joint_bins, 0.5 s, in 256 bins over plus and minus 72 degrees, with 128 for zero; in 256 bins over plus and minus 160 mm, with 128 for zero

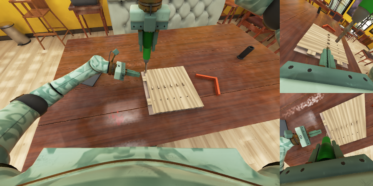R joints 117 14 -88 84 -116 120 30, 511 -28 275, -1 -1 -100, 0 -100 1, 37. L joints 58 34 -60 90 -77 56 -67, 523 13 103, 1 -94 -33, -95 -11 29, 2. Torso joints 243. Base. Head 0 60. Camera 175 0 500, 50 0 -87, 0 -100 0

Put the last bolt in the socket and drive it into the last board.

128 128 128 128 128 128 128 47 122 120 134 125 131 127 93 0 128 128 128 128 128 128
